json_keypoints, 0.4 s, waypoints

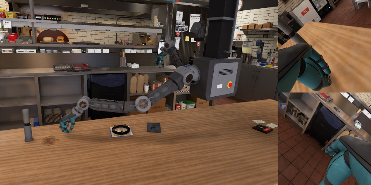R 597 14 373, 0 0 -100, 100 -1 0, 96, tips 15 -12 123, 21 106 124, 4 106 125, -13 107 122. L 332 920 35, 2 4 -100, -49 -87 -4, 8, tips 15 -34 124, 24 -55 125, 6 -59 125, -10 -43 56. Base. Camera -889 1178 623, 81 -52 -27, -53 -85 3
{"right": {"points": [597.4, 14.1, 493.0, 539.3, 14.0, 373.0, 655.3, 13.4, 372.9], "thumb": [15.0, -12.0, 123.1], "index": [21.1, 105.7, 124.2], "middle": [4.0, 106.2, 125.3], "ring": [-12.5, 106.7, 121.6]}, "left": {"points": [329.6, 915.9, 154.9, 325.2, 908.3, 34.4, 338.7, 932.5, 35.6], "thumb": [15.4, -34.4, 124.3], "index": [23.7, -55.5, 125.0], "middle": [6.3, -58.7, 125.4], "ring": [-10.0, -43.4, 55.7]}, "base": [0.0, 0.0, 0.000]}

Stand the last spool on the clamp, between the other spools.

{"right": {"points": [597.2, 13.9, 492.8, 539.1, 13.8, 372.8, 655.1, 13.1, 372.7]}, "left": {"points": [282.0, 799.1, 175.0, 277.4, 796.3, 54.7, 294.2, 807.3, 55.4], "thumb": [15.7, -43.5, 121.5], "index": [22.9, -51.7, 124.5], "middle": [6.5, -53.8, 123.5], "ring": [-10.8, -42.9, 55.6]}, "base": [-0.3, 0.1, 0.000]}
